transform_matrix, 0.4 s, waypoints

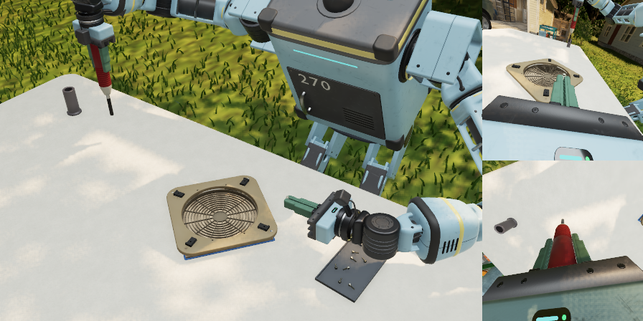R 394 -563 249, -1 0 -100, 4 100 0, 36. L 446 85 113, -1 -100 -9, -100 1 0, 2. Base. Camera 1142 477 837, -63 -48 -61, -59 81 -2
right matrix: -0.999 0.035 -0.011 0.394 0.035 0.999 -0.004 -0.563 0.011 -0.005 -1.000 0.249; gripper: 0.036
left matrix: 0.002 -1.000 -0.007 0.446 -0.090 0.006 -0.996 0.085 0.996 0.003 -0.090 0.113; gripper: 0.002
base: 0.000 0.000 0.000

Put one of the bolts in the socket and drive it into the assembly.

right matrix: -1.000 0.007 0.003 0.416 0.007 1.000 -0.001 -0.495 -0.003 -0.001 -1.000 0.273; gripper: 0.026
left matrix: -0.001 -1.000 -0.006 0.446 -0.088 0.006 -0.996 0.085 0.996 0.000 -0.088 0.116; gripper: 0.000
